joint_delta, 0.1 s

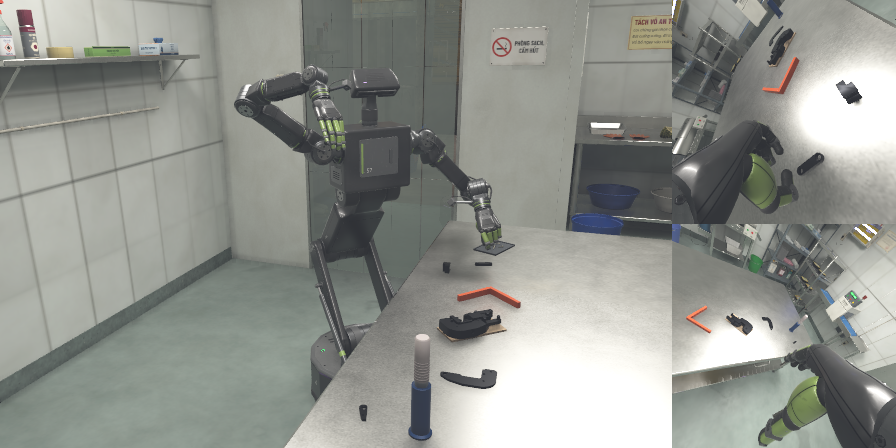R joints 4 126 30 111 -64 73 -144, 386 -304 472, 0 0 -100, 100 0 0, 96, tips 15 -12 123, 21 106 124, 4 106 125, -13 107 122, -28 104 102. L joints 14 43 -21 121 33 -76 7, 449 248 63, 8 17 -98, -90 44 0, 13, tips 18 -27 106, 17 -67 108, 7 -43 74, -9 -40 66, -21 -39 59. Torso joints 393. Base. Camera 1967 -965 749, -88 37 -30, 39 92 -2

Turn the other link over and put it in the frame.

L500514539461603523480500t499500500i500500500m500500500r500500500l500500500
